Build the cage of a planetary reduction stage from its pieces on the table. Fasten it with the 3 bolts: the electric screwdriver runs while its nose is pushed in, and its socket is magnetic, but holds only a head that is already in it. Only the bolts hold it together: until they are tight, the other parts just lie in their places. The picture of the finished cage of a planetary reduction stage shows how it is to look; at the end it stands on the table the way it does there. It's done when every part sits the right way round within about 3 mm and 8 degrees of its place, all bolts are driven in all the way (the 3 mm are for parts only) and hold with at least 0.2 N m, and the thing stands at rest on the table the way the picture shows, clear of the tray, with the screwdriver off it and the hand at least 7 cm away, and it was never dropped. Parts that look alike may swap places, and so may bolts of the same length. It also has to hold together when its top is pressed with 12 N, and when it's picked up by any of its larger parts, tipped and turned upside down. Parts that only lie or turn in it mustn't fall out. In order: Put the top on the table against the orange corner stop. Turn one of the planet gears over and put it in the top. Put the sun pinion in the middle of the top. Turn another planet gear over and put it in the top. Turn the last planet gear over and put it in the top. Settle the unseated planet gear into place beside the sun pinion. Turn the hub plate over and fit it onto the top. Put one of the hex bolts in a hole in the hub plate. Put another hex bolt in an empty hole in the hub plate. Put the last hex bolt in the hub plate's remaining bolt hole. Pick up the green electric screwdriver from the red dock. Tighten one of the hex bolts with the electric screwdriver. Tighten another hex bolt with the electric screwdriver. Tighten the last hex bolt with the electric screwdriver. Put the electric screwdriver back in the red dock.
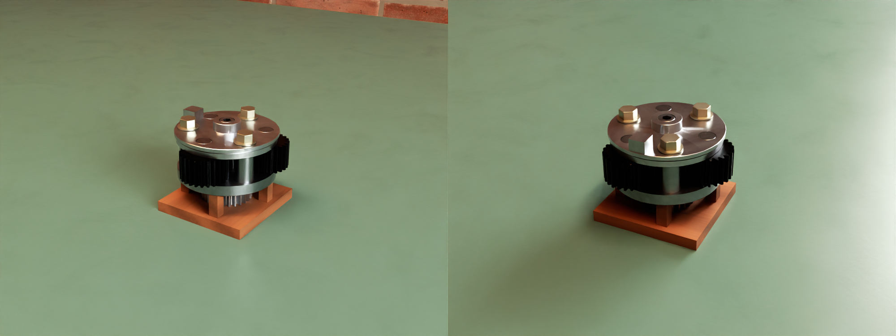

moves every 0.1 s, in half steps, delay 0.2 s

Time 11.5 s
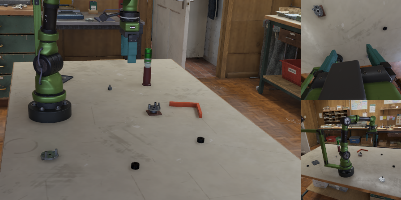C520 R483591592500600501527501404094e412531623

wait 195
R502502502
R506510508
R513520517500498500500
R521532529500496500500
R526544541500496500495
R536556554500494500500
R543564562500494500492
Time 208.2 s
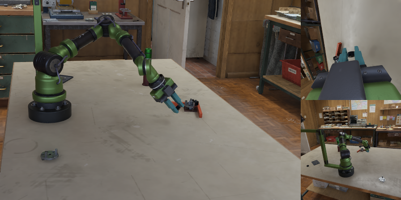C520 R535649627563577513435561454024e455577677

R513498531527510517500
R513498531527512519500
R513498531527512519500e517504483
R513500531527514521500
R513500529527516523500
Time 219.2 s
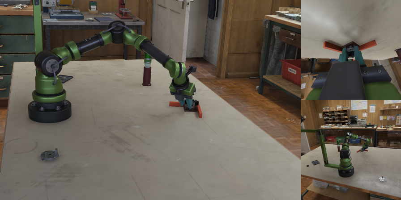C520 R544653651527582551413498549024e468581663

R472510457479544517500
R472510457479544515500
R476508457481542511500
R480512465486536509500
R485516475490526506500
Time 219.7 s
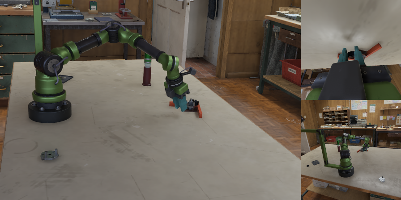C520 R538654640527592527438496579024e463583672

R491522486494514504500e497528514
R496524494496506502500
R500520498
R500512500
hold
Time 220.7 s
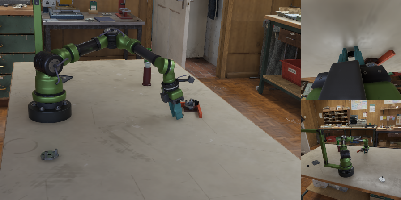C520 R534661634526596512456501590024e461590677

hold
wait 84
R500490498
R500480498
R500474498498492500500
R500478500494482500504
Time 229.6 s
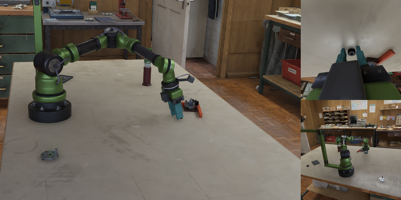C520 R534659634527596512456500590033e461589677

R502484500490470502500
R504492500488458501503
R504498498486450503500
R504498498484444503500e507494488
R504498498484442503500
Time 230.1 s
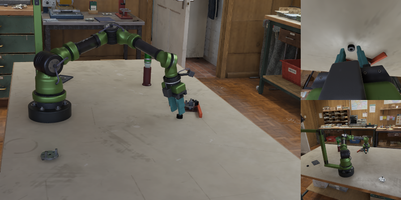C520 R535655634523597511435507575037e461585675

R504498498484442503500
R504498498486440505500
R504498498486440505503
R506496496488440505500
R506496498490440508505
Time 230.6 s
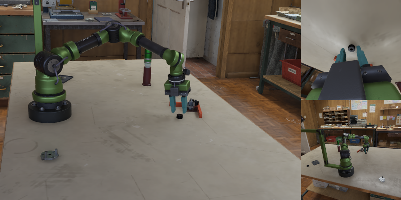C520 R536655633514599507405511529036e463582671

R504496498490440508500e511496480
R504496498492440508500
R504498498494444508500
R504498500496452508500
R502498500496464506500
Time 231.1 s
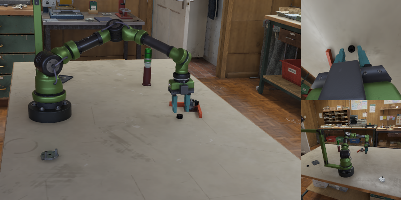C520 R537654633504600502404505473041e466580666

R502498500498478504500
R502500500500488502500
R500500498500496500500
hold
hold
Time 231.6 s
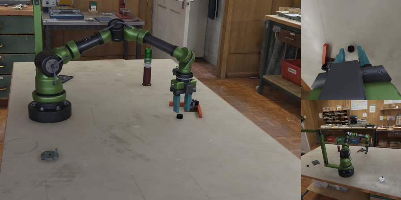C520 R537654633500600501414500450041e467579662

hold
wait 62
R502506500
R502514500
R502524500
R500532502500498500500
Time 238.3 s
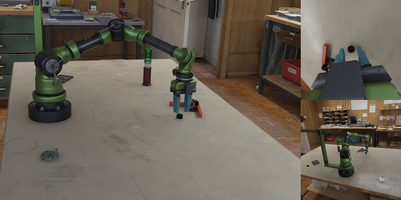C520 R538654633500600500413501450041e467579662

R500528502
R500518500e502514506
R500508500
R500504500
R500502500
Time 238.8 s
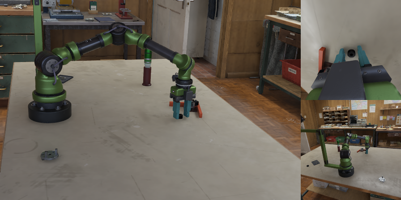C520 R538661633500600500414500449041e469583663

R500502500
R500500500500500500460
R500500500
hold
hold
hold
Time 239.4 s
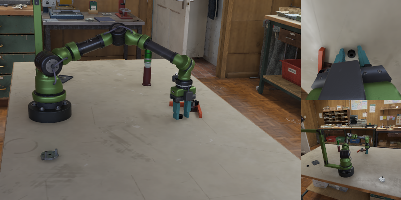C520 R538661633500600500414501449036e469583663

hold
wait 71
R500498500
R500486502500502500500
R502476504500506500500
R503470514500520500500
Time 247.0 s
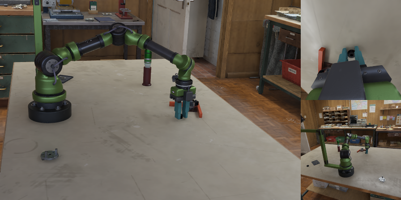C520 R538660633500600500414501450025e468583663

R507468524500534500500
R512470535500548500500
R514476541500558500500
R516480543500564500500
R518482543500566500500e501526512
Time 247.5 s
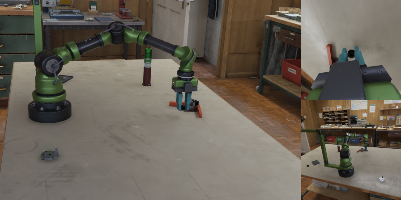C520 R540653639500600500403500477025e467582665

R518482543500564500500
R514486541502562500500
R511490533502552500500
R509496526500540500500
R505504518500526498500
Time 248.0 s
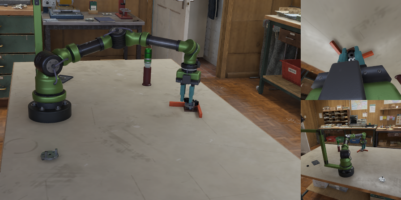C520 R544648650500600501406500534025e468588667

R502510510500514498500
hold
hold
hold
hold
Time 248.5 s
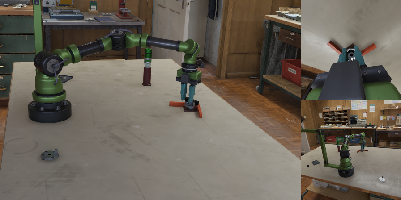C520 R545649653501600500413500550025e468590668

hold
hold
R502500500
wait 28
R500508500
R502524504
R504536506
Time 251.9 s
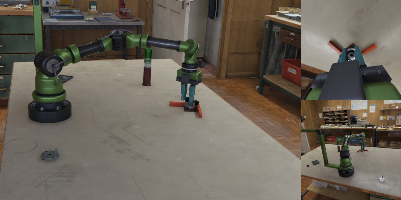C520 R545649653501600500413501549025e468590668

R504526504
R502510502
R502502502
hold
hold
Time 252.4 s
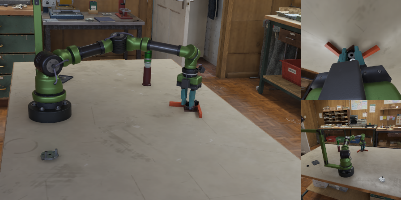C520 R546655654501600500413500549025e469593668

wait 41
R498494498500502500500
R494484496500506500500
R489480483500516500500
R481486469500530500500
R472498455500546502500
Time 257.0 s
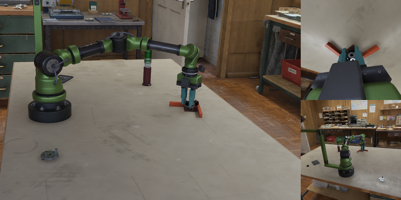C520 R545653654501600501415500552025e468592669

R466510446500558502500
R467516444500562500500
R469518445500558500500
R474522457500544500500
R483528469498530500500
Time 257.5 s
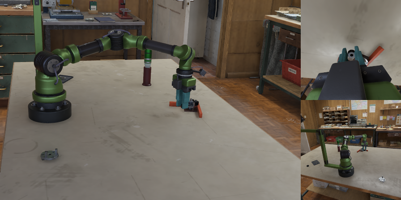C520 R538653642501600501444500583025e466591672

R493526484498516502500
R498522494
R500514498
R500506500500500498514
R500502500500500498509
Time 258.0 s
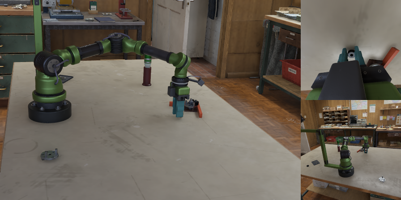C520 R534660635500600500466500594025e466595672

hold
R500500500
hold
hold
hold
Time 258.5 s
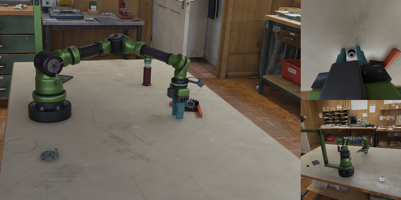C520 R534661635501600500466500594034e466595673

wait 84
R500496500
R500486500
R502476500500494500500
R502476500500484500500
R502482500500474502504
R504488500500460500500
R504492500500446500500
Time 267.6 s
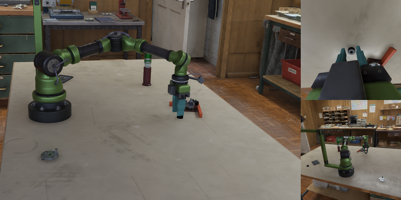C520 R534656635501600500459500591034e466591672

R504496500500438500500
R504496500500434500503e502484490
R504496500500434500500
R506496500500434500500
R506494500500434500500
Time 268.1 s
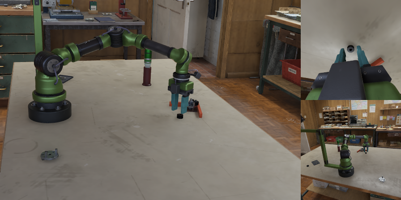C520 R535655635501600500418500557038e466586669

R504496500500434500500
R504496500500434500504
R506494500500434500500
R506494500500434500500e503486486
R504496498500434500503
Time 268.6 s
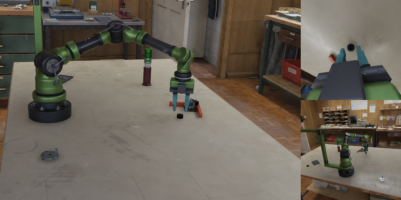C520 R537654635501600500400501506037e466581665

R504496500500432500500
R504494500500432500500
R504494500500434500500
R504496500500434500500
R504496498500436500505e503492488
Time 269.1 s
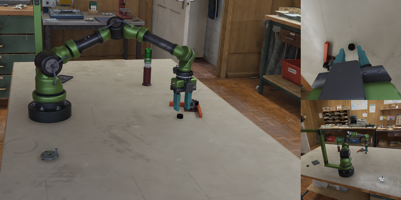C520 R538652635500600501416501446041e467576661

R504496500500442500500
R504498500498452500500
R504504500500464500500
R502512500500480500504
R502514500500492500497
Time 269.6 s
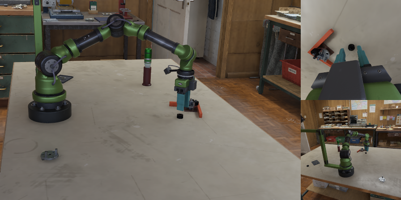C520 R539651635500600500460500408045e467573657

hold
R500502500
R500500500500500500500
hold
R500500500
hold
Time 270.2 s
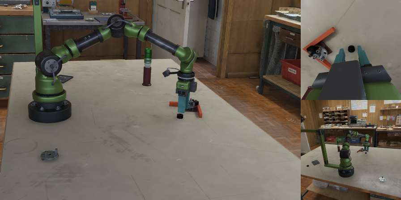C520 R539653635500600500466500406042e468574656

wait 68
R500502500
R500508500
R500516500
R500524498500498500500
R502530500
R500526500
R500516502
